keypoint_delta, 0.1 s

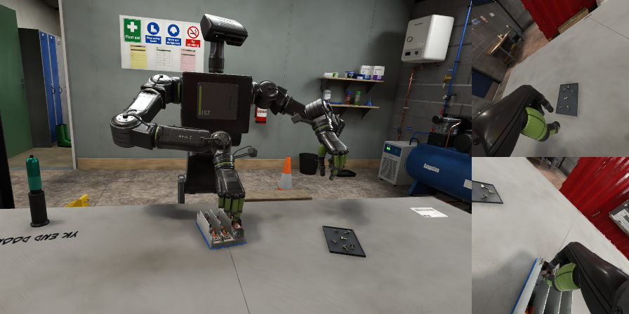R 16 377 754, 1 100 1, 35 0 -94, 0, tips 15 39 125, 16 57 125, 7 44 66, -10 42 59, -21 41 53. L 314 267 869, 0 100 0, -45 0 89, 11, tips 15 -28 125, 15 -65 126, 6 -44 74, -10 -40 65, -22 -39 59. Base. Camera 441, 2 25 97, 100 -6 0

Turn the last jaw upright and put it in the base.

R501511500501501499501501499t501508497i501493498m500500500r500499500l500499501 L500500500502500496498500504t500500500i500500500m500500500r500500500l500500500 B500500500
